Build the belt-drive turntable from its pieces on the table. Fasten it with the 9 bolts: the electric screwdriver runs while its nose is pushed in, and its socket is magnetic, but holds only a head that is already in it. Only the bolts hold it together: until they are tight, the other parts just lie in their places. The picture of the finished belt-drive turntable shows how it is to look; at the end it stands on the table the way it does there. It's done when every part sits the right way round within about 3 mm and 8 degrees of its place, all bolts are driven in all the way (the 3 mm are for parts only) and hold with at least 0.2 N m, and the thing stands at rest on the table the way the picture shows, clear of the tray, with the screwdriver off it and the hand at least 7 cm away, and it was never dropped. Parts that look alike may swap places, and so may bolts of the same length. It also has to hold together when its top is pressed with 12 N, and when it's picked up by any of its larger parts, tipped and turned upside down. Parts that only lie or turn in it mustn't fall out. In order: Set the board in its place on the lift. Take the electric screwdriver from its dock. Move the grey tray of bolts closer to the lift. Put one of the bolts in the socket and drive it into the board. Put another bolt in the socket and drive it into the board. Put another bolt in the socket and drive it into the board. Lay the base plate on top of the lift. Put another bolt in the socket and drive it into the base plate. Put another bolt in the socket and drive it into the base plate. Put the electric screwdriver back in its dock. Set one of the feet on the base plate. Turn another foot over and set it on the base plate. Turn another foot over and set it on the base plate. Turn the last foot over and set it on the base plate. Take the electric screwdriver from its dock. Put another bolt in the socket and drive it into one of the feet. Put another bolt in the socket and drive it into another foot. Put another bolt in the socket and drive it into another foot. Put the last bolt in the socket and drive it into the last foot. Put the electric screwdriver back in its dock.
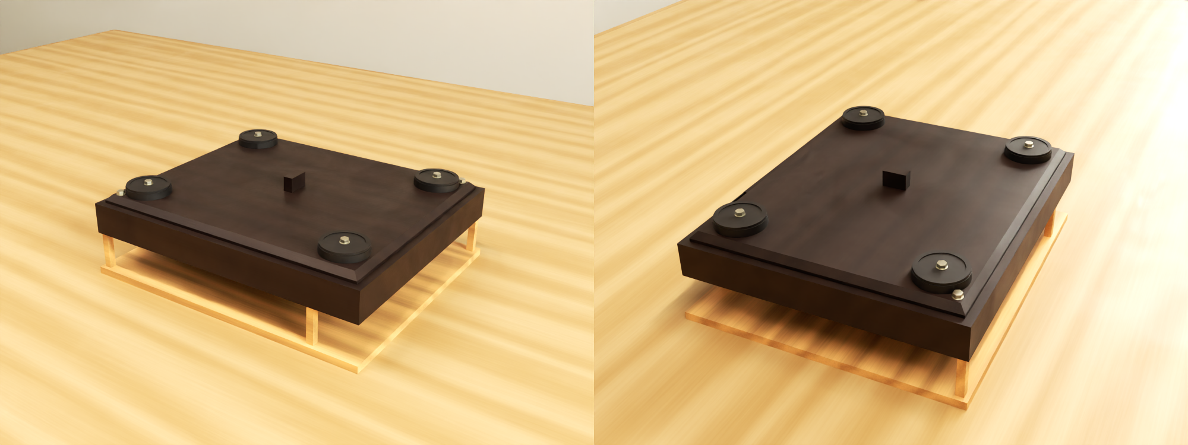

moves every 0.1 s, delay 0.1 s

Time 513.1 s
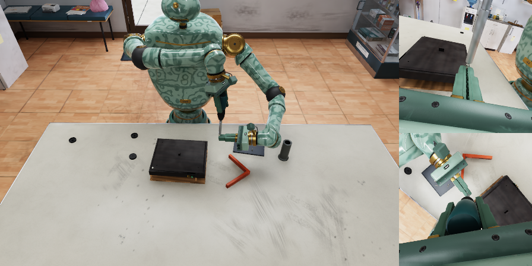C543 R518677476521597484442499418037e440636507 L517717477403515519519499598002e588701536

hold
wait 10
R500500501
R500502501
R499503501
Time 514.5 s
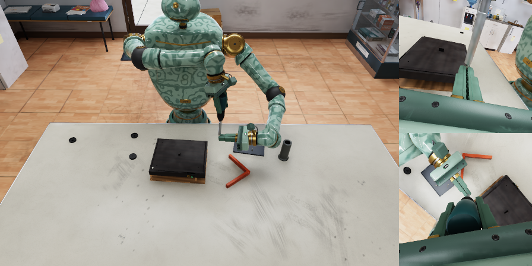C543 R518678476520597484442499418037e439636506 L517717477403515519519499598002e588701536

R499502501
R499502501
R500503501 L500498500500500501500
R500504500 L500497500501500504500
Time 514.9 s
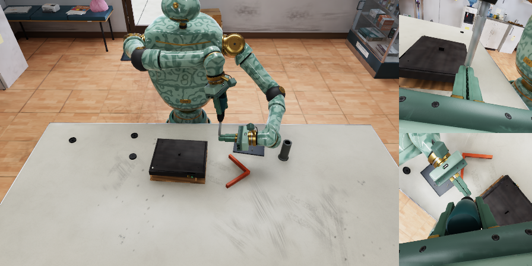C543 R518679476521596484442499418037e439637506 L517718477403516519519499598002e588701536

R499504500 L499497501501500507500
R499504501 L499497501501500509500
R500504501 L499497501502500509500
L499497500502499508500
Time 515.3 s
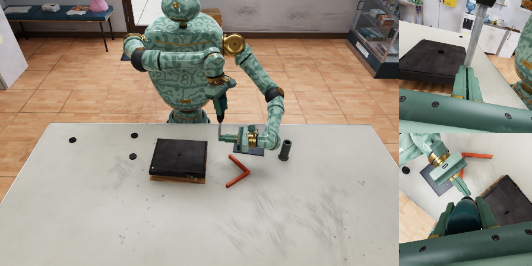C543 R518680476521597484442499418037e439638506 L517717477402508519519499598001e587703536

R500502501 L499497501501500506500
R500502501 L499497501
L499497501500500502500
R500500501
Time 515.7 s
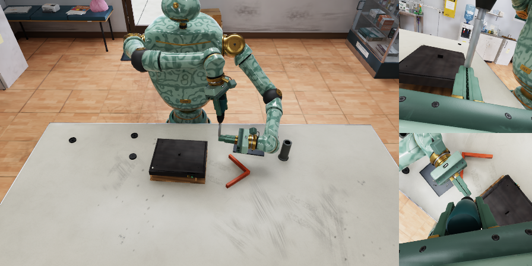C543 R518681476520597484442499418037e439638506 L516717477402500519519499598002e585705536

R500498501
R500498501
hold
hold
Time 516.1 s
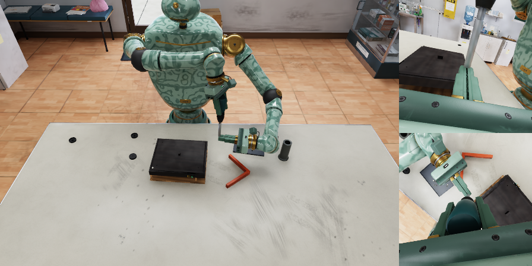C543 R518680476521597484442499418037e439638506 L516717477402499519519499598001e585705536

hold
hold
hold
hold
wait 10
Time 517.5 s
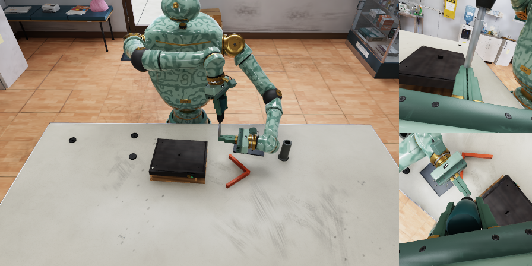C543 R518680476520597484442499418037e439638506 L516717477402499519519499598001e585705536

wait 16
L500499501500500500514
hold
R500499501
hold
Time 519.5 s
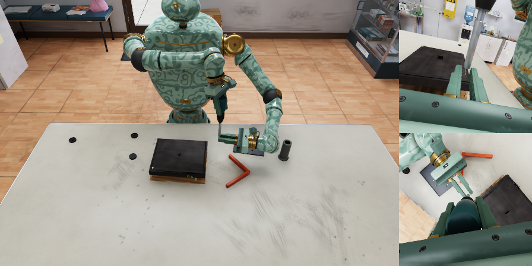C543 R518680476520597484442499418037e439638506 L516717477402499519519499598015e585705536

hold
hold
L501500500
L506499499
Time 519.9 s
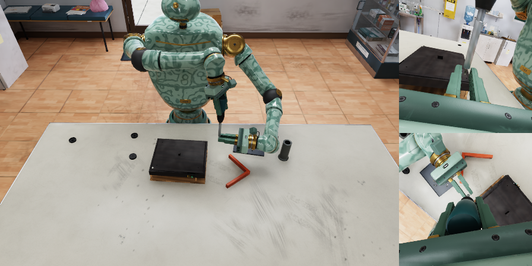C543 R518680476520597484442499418037e439638506 L516717477402499519519499598015e585705536

L512497498
L517491498
R498499501 L517481498
R494499503 L510467498
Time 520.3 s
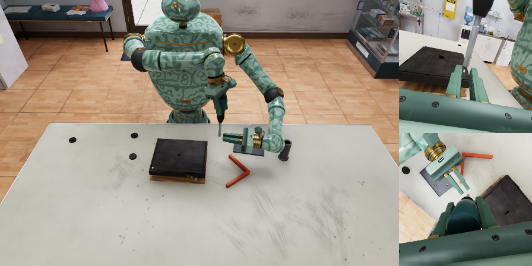C543 R518680476520597484442499418037e439638506 L522714476402499519519499598015e586703536

R488500506500499500500 L503455499
R479500510 L501449500
R473502514500498500500 L502449501500500500503e507490499
R470505514 L503448501
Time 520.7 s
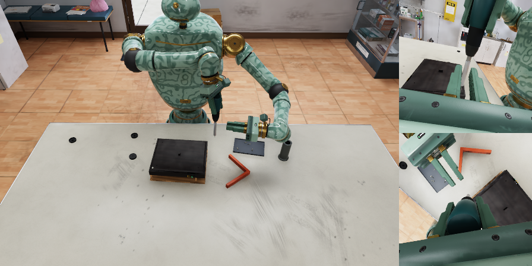C543 R512681479521596484443498418037e432637504 L524695475402500519519499598015e591698536

R473509512501498501500 L506456500500500501492
R483514508 L512480498
R493517504 L516506497
R498515502500500500500 L512525498
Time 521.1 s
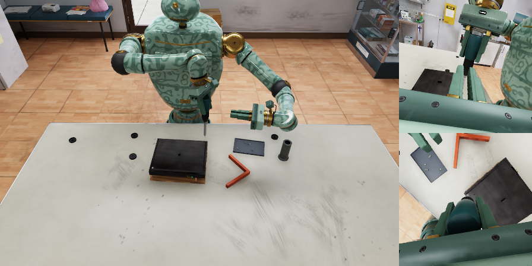C543 R502686484521597485445498416037e420639502 L528682474402499519519499598009e593693535

R499510501 L506531500
R499504501 L502525501
L501516501
hold
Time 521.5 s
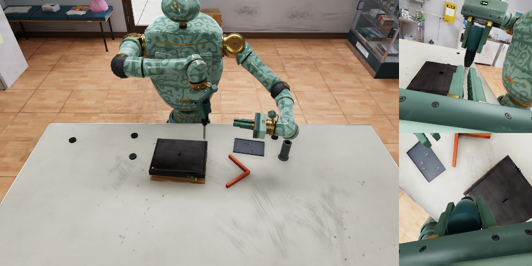C543 R502691484521597485445498416037e419642501 L531693474402499519519499598009e592695535

L499501501
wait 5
L500499500
hold
hold
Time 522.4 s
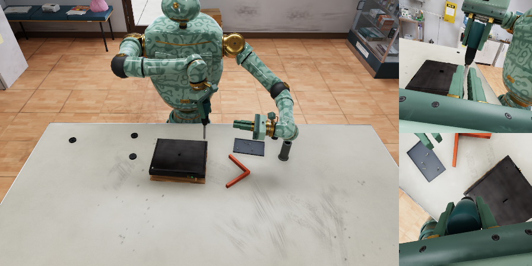C543 R502690484521597484445498416037e419642501 L531694474402499519519499598009e592696535

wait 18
R499499501
R499501501
R499502501
R499503501
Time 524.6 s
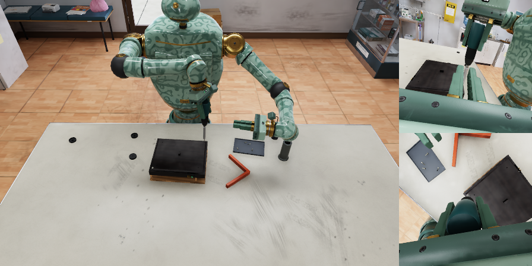C543 R502691484521597484445498416037e419642501 L531694474402499519519499598009e592696535

R499503501
R500503501
R500503501
R500503501
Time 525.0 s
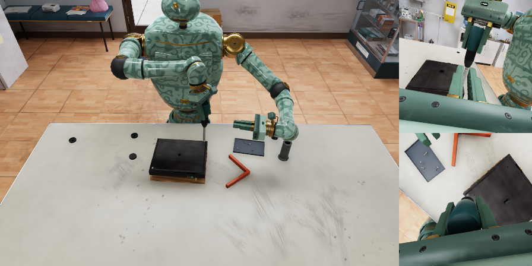C543 R502693484521597484445498416037e419643501 L531694474402499519519499598009e592696535

R499503501
R499504500
R499503500
R499502500
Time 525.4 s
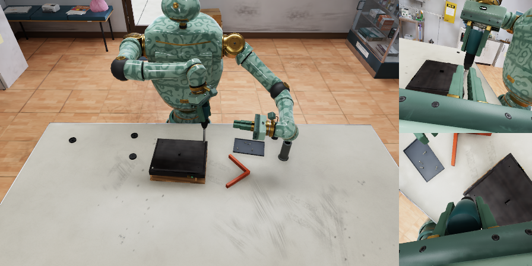C543 R502695484521597485445499416037e419645501 L531694474402499519519499598009e592696535

R500499501
hold
hold
hold
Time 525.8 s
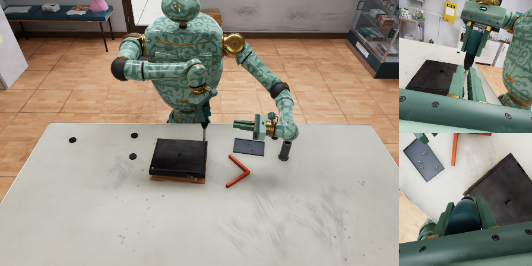C543 R502695484521597485445499416037e419645501 L531694474402499519519499598009e592696535

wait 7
R499500500
R499501500
R499503500
R499504500
hold
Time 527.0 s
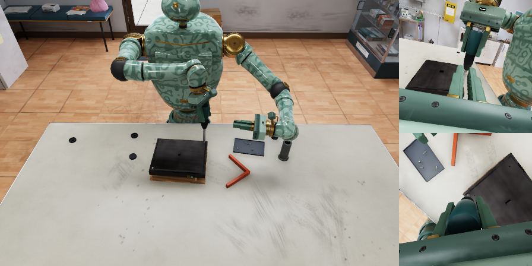C543 R502696484521596485445499416037e418645501 L531694474402499519519499598009e592696535

hold
hold
hold
hold
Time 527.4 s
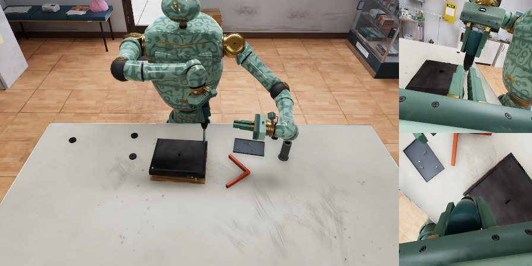C543 R502696484522596485445499416037e418646501 L531694474402499519519499598009e592696535

R500503500
R500504500
hold
hold
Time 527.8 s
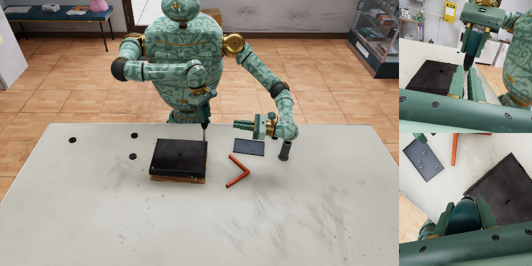C543 R502696484521597485445499416037e418646501 L531694474402499519519499598009e592696535

R499504500
hold
R500504500
R500504500
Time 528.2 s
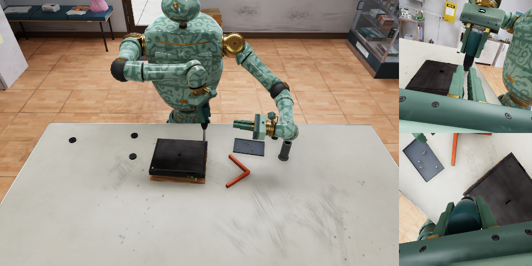C543 R502696484522596485445499416037e418646501 L531694474402499519519499598009e592696535

hold
R499504500
hold
R500504500
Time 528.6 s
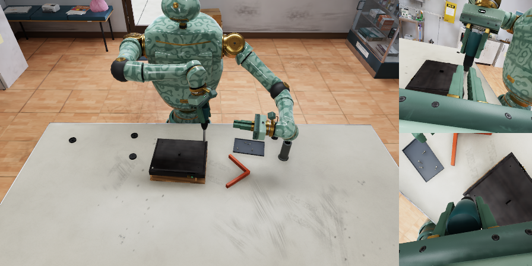C543 R502697484521596485445499416037e418646501 L531694474402499519519499598009e592696535

R500504500
hold
R499505500
hold
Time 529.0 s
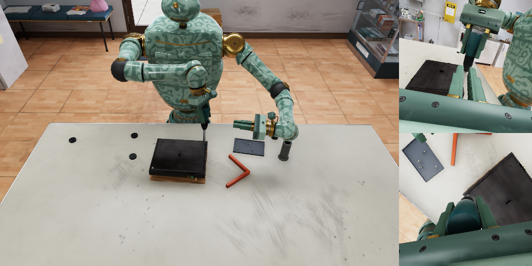C543 R502697484521596485445499416037e418646501 L531694474402499519519499598009e592696535

hold
R500504500
hold
hold
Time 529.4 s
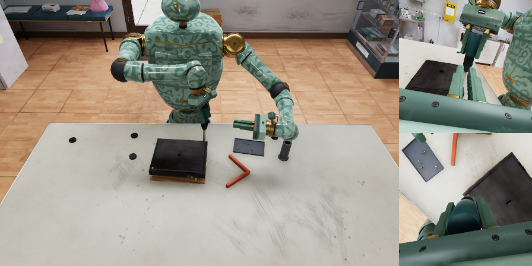C543 R502697484521596485445499416037e418646501 L531694474402499519519499598009e592696535

R499504500
hold
R500505500
hold
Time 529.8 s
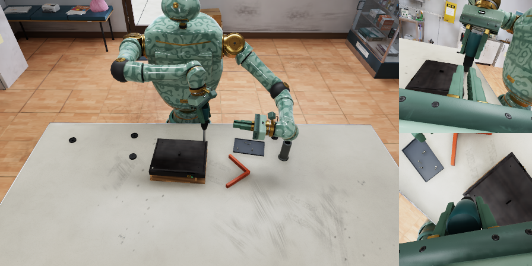C543 R502697484522596485445499416037e418647501 L531694474402499519519499598009e592696535

hold
hold
R499504500
hold
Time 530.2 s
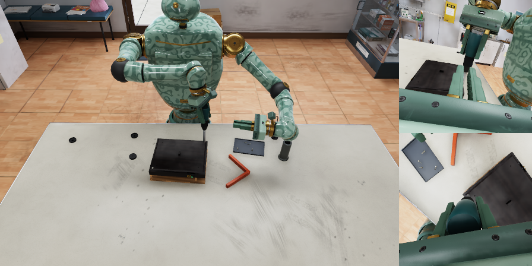C543 R502697484521596485445499416037e418647501 L531694474402499519519499598009e592696535

hold
R500504500
R500505500
hold
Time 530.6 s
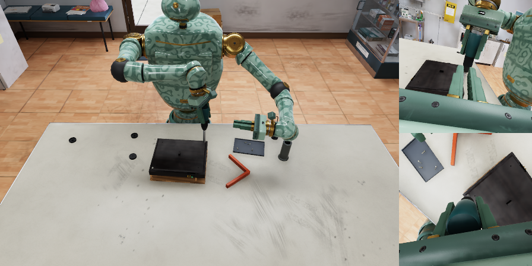C543 R502698484521596485445499416037e418647501 L531694474402499519519499598009e592696535

hold
hold
hold
hold
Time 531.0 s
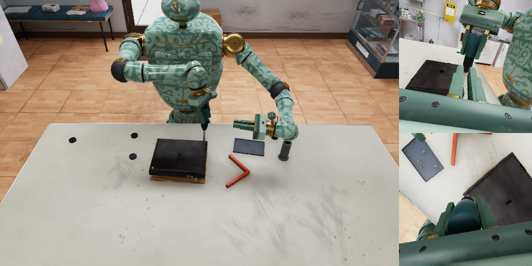C543 R502698484521596485445499416037e418647501 L531694474402499519519499598009e592696535

hold
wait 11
L496502500500500498500
L491506499499500494500
L482512498497500488500
